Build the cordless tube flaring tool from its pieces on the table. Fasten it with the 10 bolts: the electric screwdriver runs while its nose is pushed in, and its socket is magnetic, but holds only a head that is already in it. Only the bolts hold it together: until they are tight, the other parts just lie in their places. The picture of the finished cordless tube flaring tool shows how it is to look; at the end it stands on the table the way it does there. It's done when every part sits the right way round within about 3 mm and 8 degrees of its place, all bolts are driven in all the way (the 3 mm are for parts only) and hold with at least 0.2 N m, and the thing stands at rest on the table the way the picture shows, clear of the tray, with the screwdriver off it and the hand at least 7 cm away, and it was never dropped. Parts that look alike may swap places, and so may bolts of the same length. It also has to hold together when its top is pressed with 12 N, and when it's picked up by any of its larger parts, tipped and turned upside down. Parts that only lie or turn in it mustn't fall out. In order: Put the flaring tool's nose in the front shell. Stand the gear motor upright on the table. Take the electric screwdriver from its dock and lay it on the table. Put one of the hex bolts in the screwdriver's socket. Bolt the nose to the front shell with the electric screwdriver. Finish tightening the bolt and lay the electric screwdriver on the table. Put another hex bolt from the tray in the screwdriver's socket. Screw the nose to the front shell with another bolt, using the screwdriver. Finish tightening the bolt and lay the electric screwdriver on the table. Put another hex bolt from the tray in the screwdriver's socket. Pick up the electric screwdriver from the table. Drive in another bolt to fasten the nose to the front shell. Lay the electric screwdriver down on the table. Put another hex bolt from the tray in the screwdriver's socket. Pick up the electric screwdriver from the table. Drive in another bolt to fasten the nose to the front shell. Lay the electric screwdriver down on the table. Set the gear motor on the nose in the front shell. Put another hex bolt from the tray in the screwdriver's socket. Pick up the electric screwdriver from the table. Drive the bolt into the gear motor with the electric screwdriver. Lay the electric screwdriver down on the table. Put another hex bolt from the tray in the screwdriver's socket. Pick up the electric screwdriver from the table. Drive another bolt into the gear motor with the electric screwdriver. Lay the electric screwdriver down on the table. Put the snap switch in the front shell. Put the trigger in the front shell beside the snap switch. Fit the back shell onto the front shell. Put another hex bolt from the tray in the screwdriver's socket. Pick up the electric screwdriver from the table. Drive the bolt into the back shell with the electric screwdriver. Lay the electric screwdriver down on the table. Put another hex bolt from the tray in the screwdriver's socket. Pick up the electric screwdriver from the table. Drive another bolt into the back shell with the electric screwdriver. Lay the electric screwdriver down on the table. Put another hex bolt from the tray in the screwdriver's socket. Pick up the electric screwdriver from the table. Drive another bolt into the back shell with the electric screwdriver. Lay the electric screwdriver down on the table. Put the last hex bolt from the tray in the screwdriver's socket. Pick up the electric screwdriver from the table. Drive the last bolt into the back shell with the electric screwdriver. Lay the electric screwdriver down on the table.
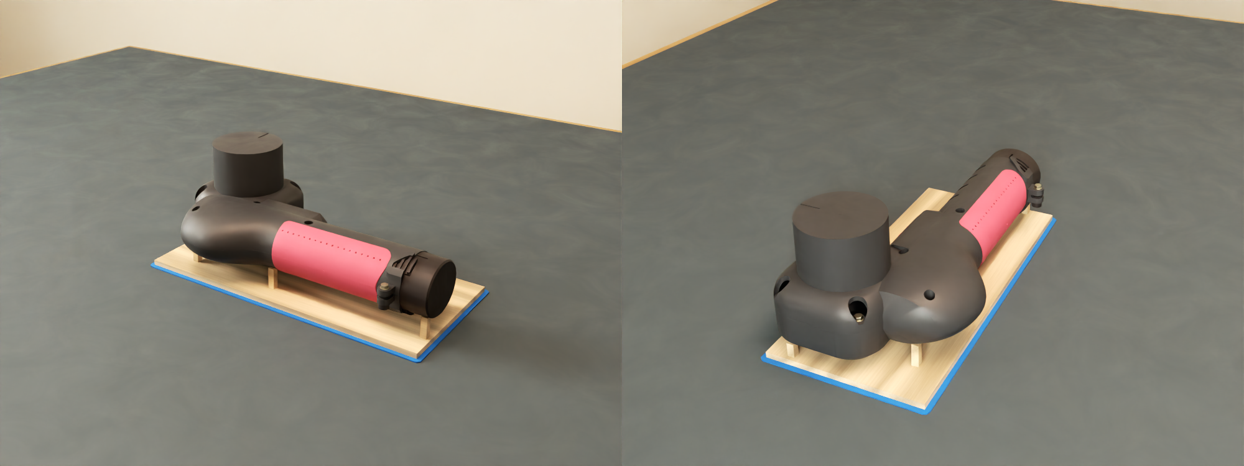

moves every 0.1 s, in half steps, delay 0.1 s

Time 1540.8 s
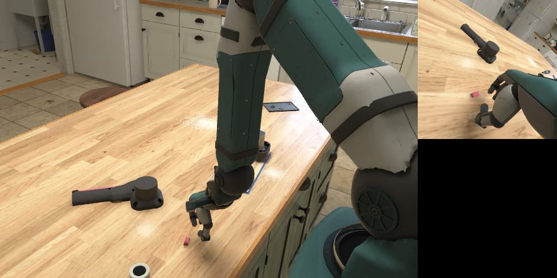C528 R502652414488599488469507595019t517523606i517572608m507543574e522511392

R508520499509538537500
R508520499509536539500
R508520499508536541500
R508520499508532541500
R506518499507526537500
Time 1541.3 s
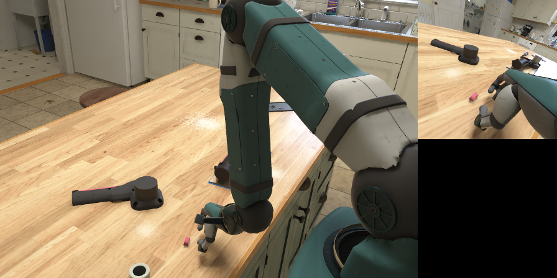C528 R503656414457590504498495600021t517522607i517572608m507543574e521525399

R504514498505520531500
R504510500504516522500
R502508500503510516500
R502504500
R500502500502502504500
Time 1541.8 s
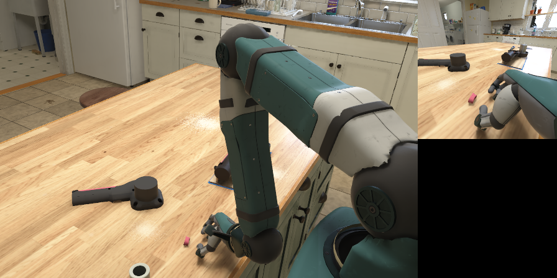C528 R503659414437576516518493598021t517522607i517572608m507543574e519540403

hold
R500500500500500500500
hold
hold
hold
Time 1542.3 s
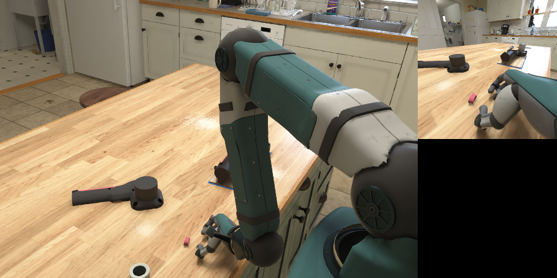C528 R503659415437576517518493598021t517522607i517572608m507543574e519540404

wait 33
Ri500499500
R494500501
R484498503500498504500
R469498505501496506500
R459502508501496506500
R465508507501496506500
R480514502
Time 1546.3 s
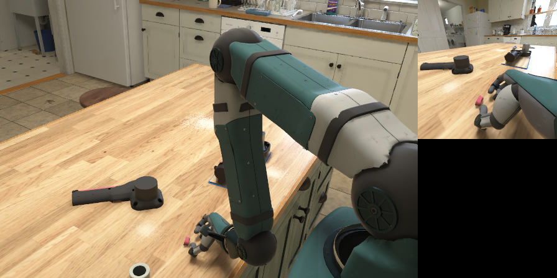C528 R496659416433573516516493599020t517522607i517571608m507543574e515541401

R492514499
R496510502500500500500
R498506500
hold
hold
